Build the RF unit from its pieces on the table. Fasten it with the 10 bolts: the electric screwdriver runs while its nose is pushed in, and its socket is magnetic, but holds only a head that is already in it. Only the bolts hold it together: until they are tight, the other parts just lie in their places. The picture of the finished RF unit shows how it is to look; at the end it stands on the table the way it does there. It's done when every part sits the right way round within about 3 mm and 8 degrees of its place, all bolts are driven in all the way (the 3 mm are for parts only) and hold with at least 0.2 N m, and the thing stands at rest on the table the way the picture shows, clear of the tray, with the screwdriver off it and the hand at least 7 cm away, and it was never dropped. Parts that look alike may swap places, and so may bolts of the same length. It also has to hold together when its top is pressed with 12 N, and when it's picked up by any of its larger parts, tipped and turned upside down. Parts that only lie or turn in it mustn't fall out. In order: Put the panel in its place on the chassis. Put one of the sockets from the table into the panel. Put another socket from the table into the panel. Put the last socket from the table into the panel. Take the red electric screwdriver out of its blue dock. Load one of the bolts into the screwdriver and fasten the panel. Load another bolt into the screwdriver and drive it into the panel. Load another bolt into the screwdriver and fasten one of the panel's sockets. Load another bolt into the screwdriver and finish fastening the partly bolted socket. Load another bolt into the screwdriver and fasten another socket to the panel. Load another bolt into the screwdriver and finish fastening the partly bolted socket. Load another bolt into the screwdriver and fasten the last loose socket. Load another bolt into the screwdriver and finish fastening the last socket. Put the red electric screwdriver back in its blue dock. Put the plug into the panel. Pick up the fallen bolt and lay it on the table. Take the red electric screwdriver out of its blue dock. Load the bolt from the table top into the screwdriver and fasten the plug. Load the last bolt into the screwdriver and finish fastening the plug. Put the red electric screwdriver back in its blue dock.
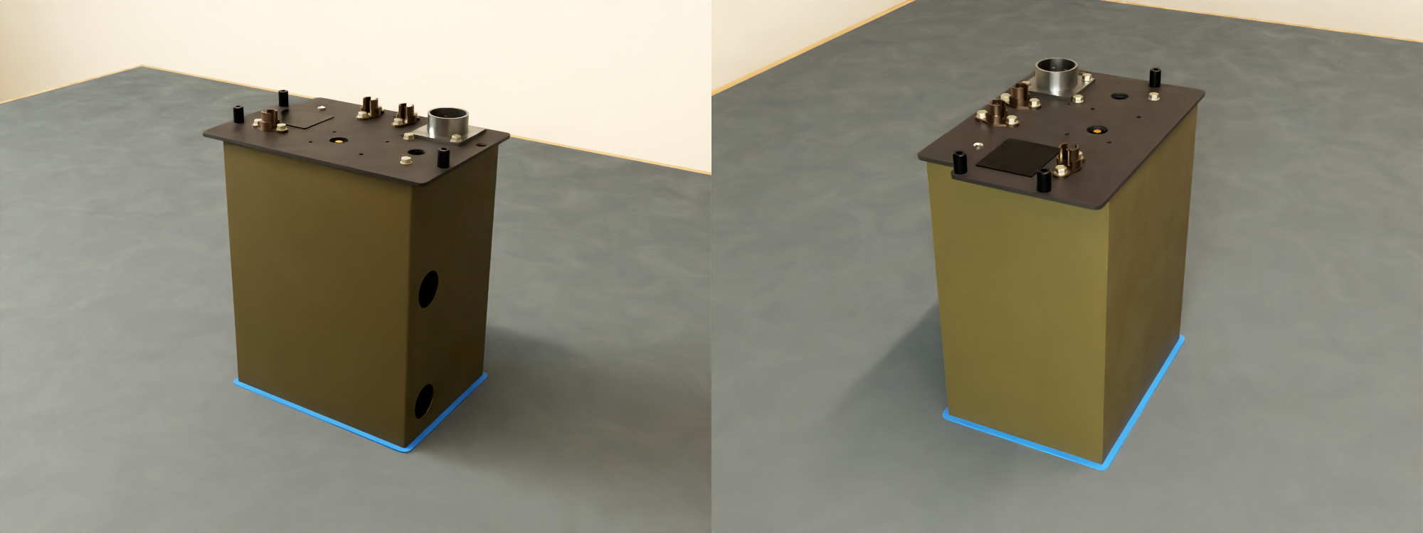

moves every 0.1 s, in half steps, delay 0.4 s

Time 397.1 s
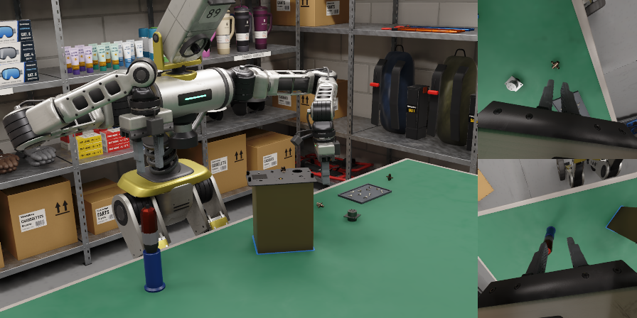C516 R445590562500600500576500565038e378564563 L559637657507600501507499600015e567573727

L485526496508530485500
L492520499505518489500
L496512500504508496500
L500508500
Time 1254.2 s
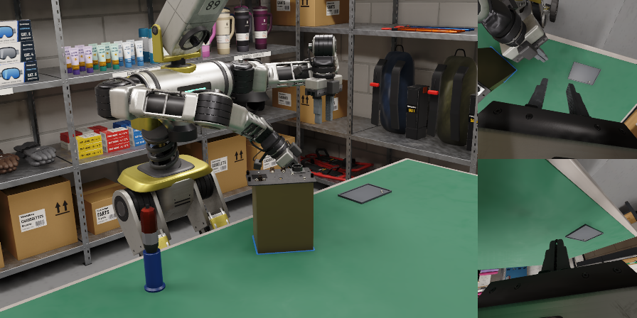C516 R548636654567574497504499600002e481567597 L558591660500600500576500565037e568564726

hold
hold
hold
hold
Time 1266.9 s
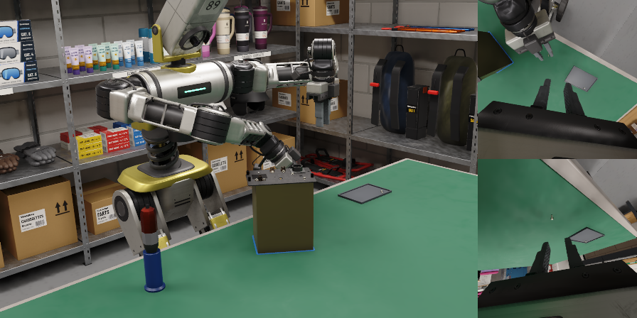C516 R547636654568574497505500600030e478574594 L557594660500600500557499582027e568565726

R435444473507508509500 L487536493498414500497
R433446473507510511500 L487534495498414500500
R433448473507510511500 L489534495500414500496e500504500
R435448473507510511500 L489536493500416500500
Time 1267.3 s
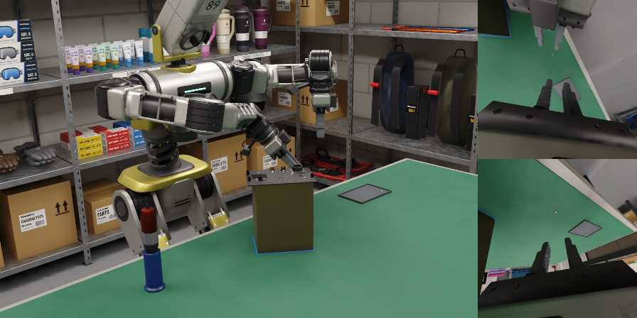C516 R539624651564576497509497600030e475565587 L555601659500600501509499600021e568567726

R432448470505510511500 L489538491500416500497
R432454466506512513500e458480465 L487538491500414500500
R431460462508512513500 L487538493500414500500e501512494
R433462459508512513500 L487538493500414500500
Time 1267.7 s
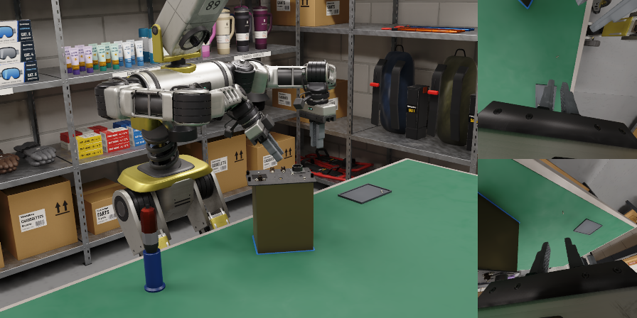C516 R523611645558582498516491598030e468558578 L553610657500600500441500581014e568569726

R432464455508512513504 L489538491500414498500
R430470452508514515500 L489538491500414500500
R431472445508514515505 L491538493500414500503
R433476441506514513500 L489538493500414500500
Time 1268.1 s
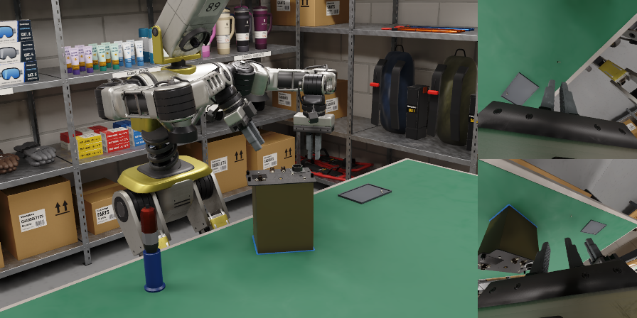C516 R508600638550586498525488596030e459553570 L550618656499600500405499530011e568572725

R436484433506516513509 L489538495500414500497
R441490424506516515500 L489536495500414500500
R446498416508516515503 L491536493500416500500
R449506409506516513500 L491536493500418498500
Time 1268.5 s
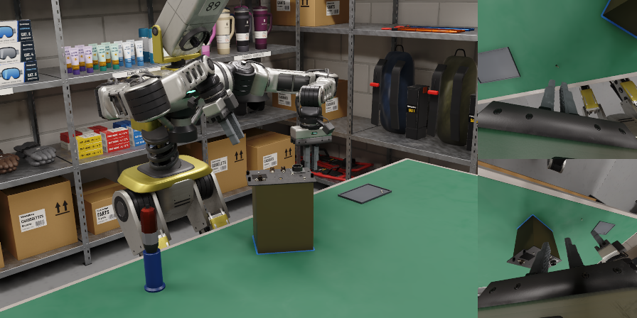C516 R494593628542591498535486593030e444551562 L547626654500600500406500467012e568575723

R451510407506516513504 L491534493500424498500
R449510407506518513500 L491530495500436500500
R445510408504518514504e397512514 L494524497500448500500
R445510408504516514500 L496516496500464500500
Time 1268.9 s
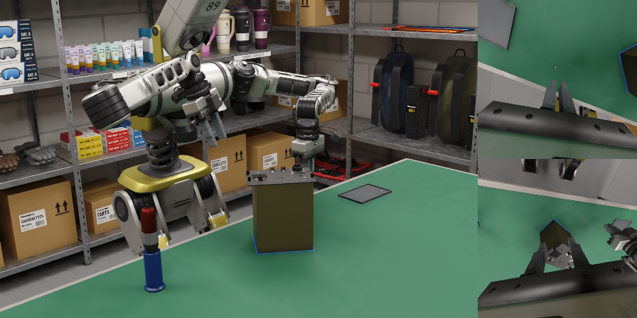C516 R481591612532595498547486587042e421553555 L545634653499600500443500418008e567580721

R447510407504516514500 L498510498500478500500
R451510405504518514500 L498506500500490500500
R453508405502518514500
R451510407502518514500
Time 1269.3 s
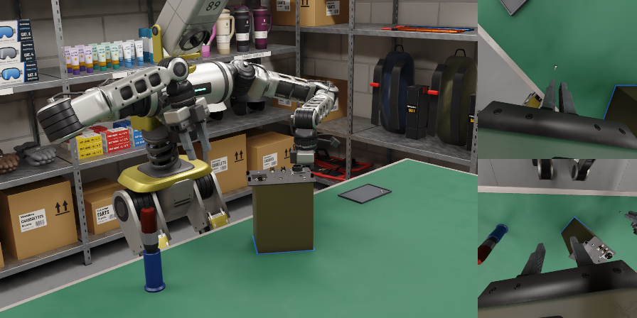C516 R470593592523597499558487580050e397559556 L543641652500600500489500401008e567583720

R452510411499516512500
R452508415499516512500
R455508423501516512500
R464510432499514510500
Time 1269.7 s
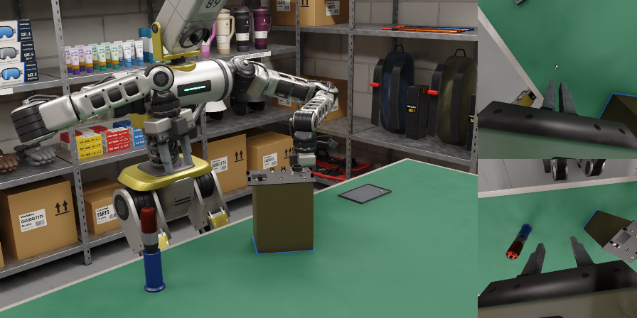C516 R458595571513599500569491572050e383560561 L543642651500600500499500400008e566584719

R476514446499510508500
R486514465499506506500
R492514481
R497510492
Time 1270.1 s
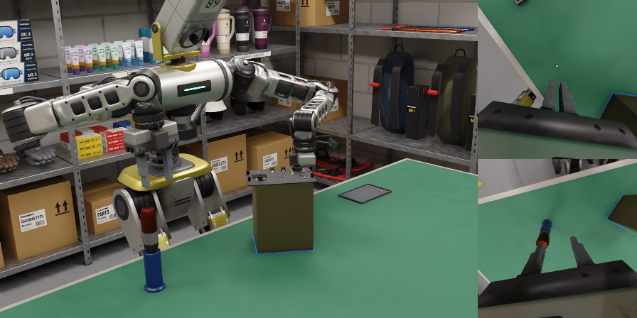C516 R448597553504600500578496563050e377561564 L543642651500600500499500400008e566584719

R500506498
R500504500
R500502500
hold
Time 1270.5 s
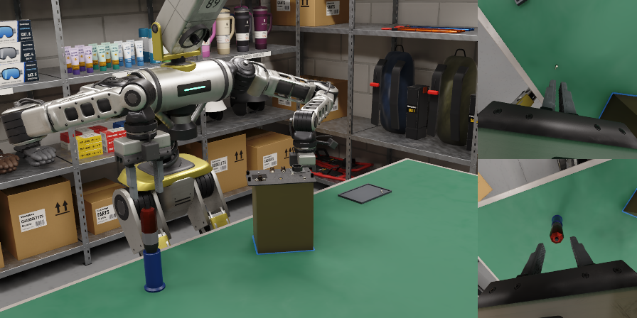C516 R444599545500600500581500559050e377562564 L543642651500600500499500400008e566584719

hold
hold
hold
hold
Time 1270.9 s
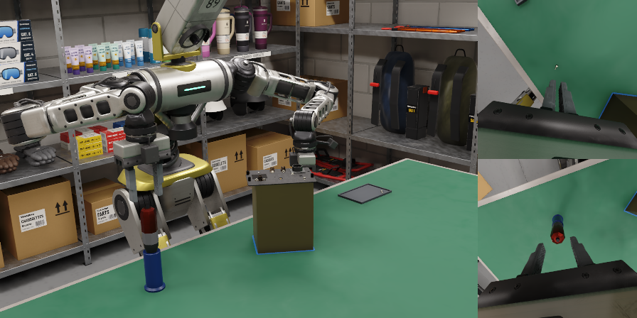C516 R444601544500600500581500559050e376562564 L543642651500600500499500400008e566584719

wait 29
R500502500500500500496
R500508500500498500500
R500520498500494500500
R500534498500494500500
R502548500500494500500
R502558502
R500560502500498500500
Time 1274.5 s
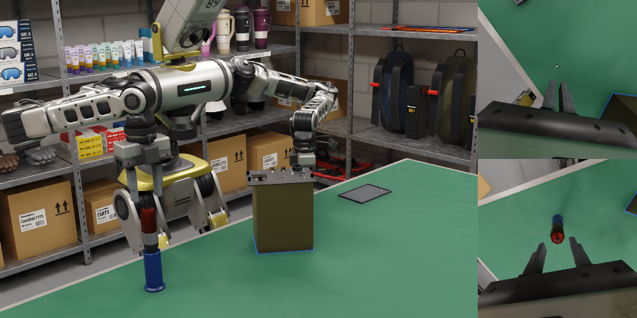C516 R444601544500600500581500559046e376562564 L543642651500600500499500400008e566584719

R500558502
R502548500
R500536500
R500524500
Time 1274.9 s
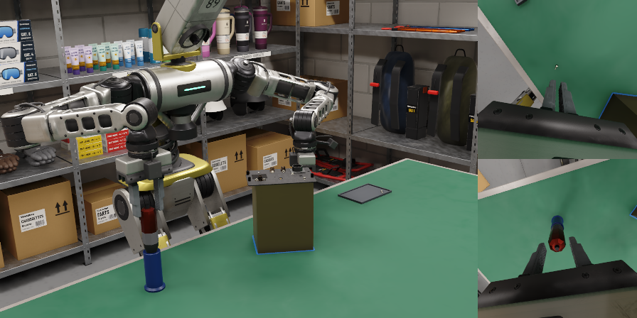C516 R444609544500600500578500563046e376564565 L543642651500600500499500400008e566584719

R500514498
R500506498
hold
hold
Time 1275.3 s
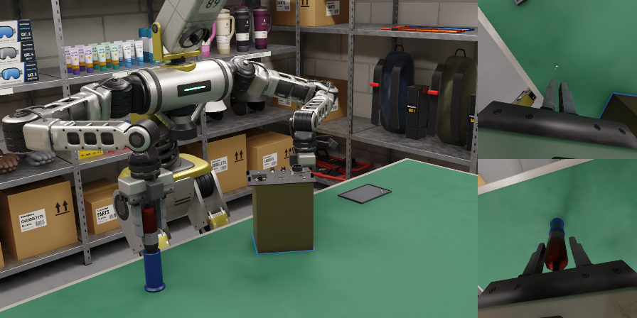C516 R444622545500600500578500563046e375567565 L543642651500600500499500400008e566584719

R500500500500500500460
R500500500500500500460
R500500500500500500460
R500500500500500500490
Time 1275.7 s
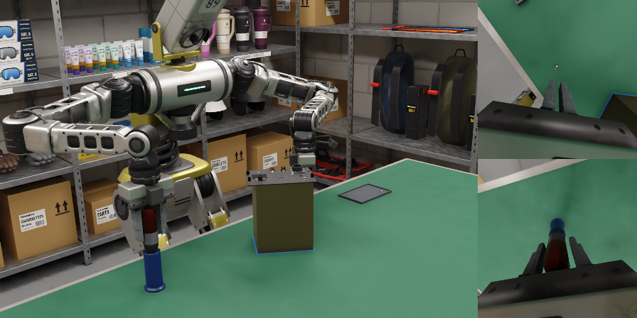C516 R444623544500600500578500563046e375567565 L543642651500600500499500400008e566584719

R500500500500500500490
R500500500500500500490
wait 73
L502504500500502500500
R498496502 L502510502500506500500
R498488502 L504518504500510500500
R498478502 L507526507500512500500
R500462500 L509530509500514500500
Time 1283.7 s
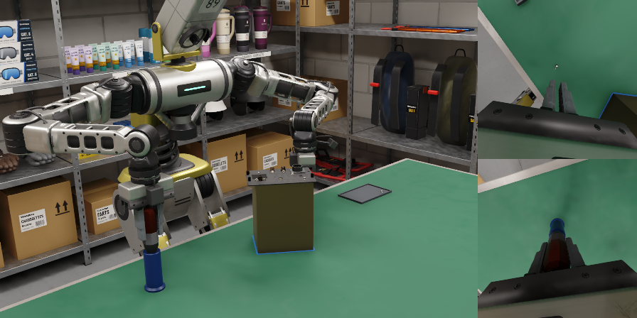C516 R444623544500600500578500563033e375567565 L543642651500600500499500400008e566584719

R502448498 L509532509500516500500
R500438498 L507526507498514500500
R500430500 L505520506500510500500
R505426507 L502510502500506500500
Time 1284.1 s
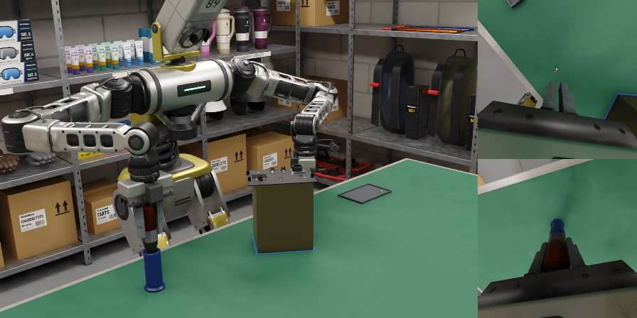C516 R444622545500600500578500563033e375567565 L544645652500600500494500400008e566584720

R512426513 L500504500
R523428522
R534430530e538480480
R543434539
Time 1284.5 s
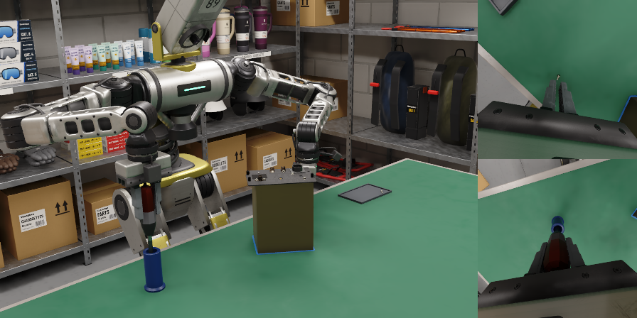C516 R444609544500600500578500563033e376564565 L545652654500600500483500402008e565585722

R548436549e550468480
R553440556500502500500e553452484
R557442562e555438488
R564448563e558432493
